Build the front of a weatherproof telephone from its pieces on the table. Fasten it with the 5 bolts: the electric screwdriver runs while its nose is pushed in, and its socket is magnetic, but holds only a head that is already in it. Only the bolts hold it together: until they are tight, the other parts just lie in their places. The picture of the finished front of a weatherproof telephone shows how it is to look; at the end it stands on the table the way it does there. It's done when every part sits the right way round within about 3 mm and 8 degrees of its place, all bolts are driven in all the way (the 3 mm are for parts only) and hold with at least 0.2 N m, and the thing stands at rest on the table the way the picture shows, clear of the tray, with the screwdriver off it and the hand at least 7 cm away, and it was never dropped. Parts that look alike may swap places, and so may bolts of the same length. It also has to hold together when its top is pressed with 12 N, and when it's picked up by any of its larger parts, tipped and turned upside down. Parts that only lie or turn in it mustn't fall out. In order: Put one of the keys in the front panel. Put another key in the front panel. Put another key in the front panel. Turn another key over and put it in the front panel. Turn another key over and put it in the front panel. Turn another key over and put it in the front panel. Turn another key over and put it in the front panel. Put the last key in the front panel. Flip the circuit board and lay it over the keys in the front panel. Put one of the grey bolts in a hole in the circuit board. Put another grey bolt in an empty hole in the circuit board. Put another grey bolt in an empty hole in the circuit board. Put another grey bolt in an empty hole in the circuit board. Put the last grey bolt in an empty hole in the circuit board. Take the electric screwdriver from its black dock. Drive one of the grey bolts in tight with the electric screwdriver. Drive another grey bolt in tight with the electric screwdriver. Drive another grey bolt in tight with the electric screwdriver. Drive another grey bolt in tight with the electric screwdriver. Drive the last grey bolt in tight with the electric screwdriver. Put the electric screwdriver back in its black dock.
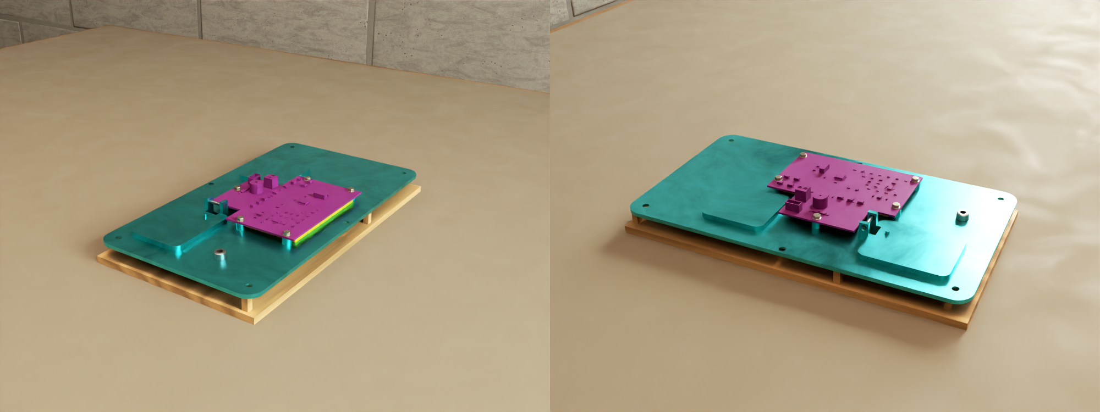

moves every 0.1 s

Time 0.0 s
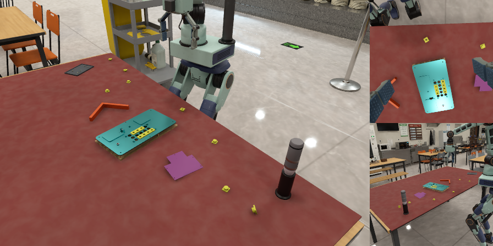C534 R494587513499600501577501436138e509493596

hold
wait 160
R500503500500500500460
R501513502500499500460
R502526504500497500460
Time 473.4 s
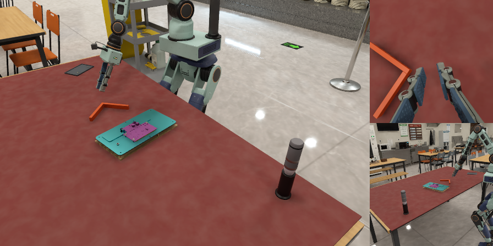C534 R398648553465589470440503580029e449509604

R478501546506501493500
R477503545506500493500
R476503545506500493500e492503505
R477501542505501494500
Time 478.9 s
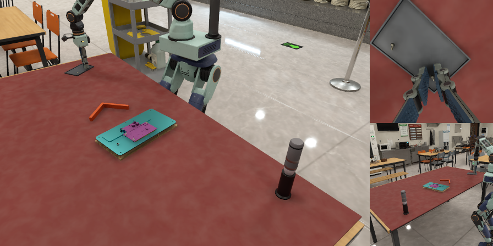C534 R349661648501600499445501583013e415537626

R500500500
hold
hold
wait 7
R500500500500500500487
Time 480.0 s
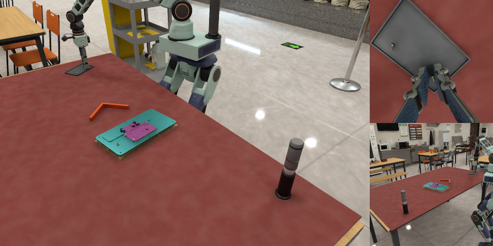C534 R349661648501600499445501583013e416537626

hold
hold
hold
hold
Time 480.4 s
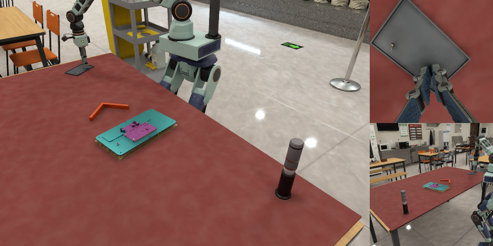C534 R349661648501600499445501583006e416537626

hold
hold
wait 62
R500496500
R500485499
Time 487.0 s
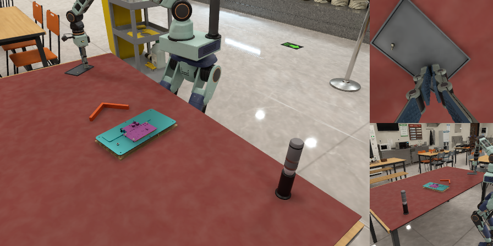C534 R349661648501600499445501583006e416537626

R501472498
R505461495499499499500
R510456490497497499500
R514459483496494498500
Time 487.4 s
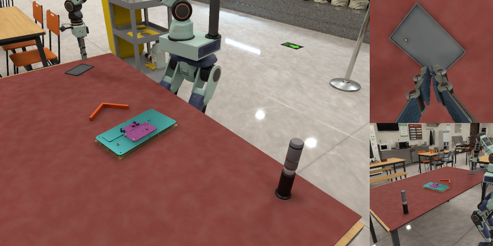C534 R351645645501600497443503582006e422527625

R517465476495492497500
R520473469493491496500
R524479465492490496500
R525483462491488496500
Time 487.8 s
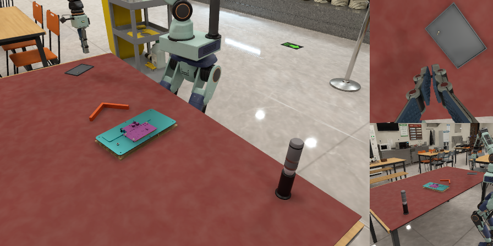C534 R360632632506599488433512573006e431517625

R526486460491488496500
R528488460491488496500
R529488460490488496500
R528488461490488496500
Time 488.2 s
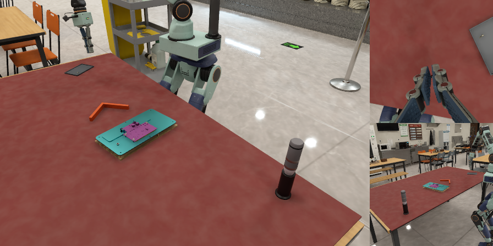C534 R372627614514596477422525557006e437511624

R527489462491488495500e508493503
R525490461491488496500
R525490461490488496500
R526491458490488496500
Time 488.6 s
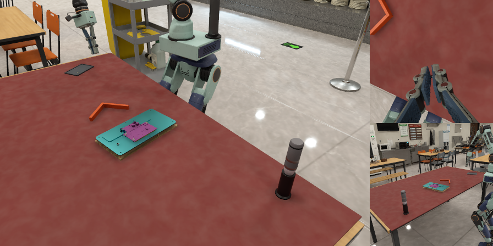C534 R384622597524591467415536537006e441508624

R527492458490488497500
R528493460490489498500
R529494462489489498500
R529495461489489498500
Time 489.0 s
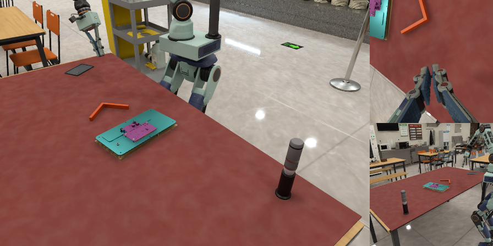C534 R396619579534585459411543516006e443507622

R528496460489490498500
R528497460489490498500
R529498460488490499500
R529500461488491499500
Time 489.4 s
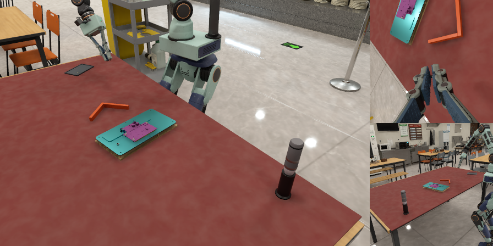C534 R409617561543576452411546494006e443507620

R529500461488491499500
R528502459487491500500
R527504459487492500500
R526504459487493500500e488511495
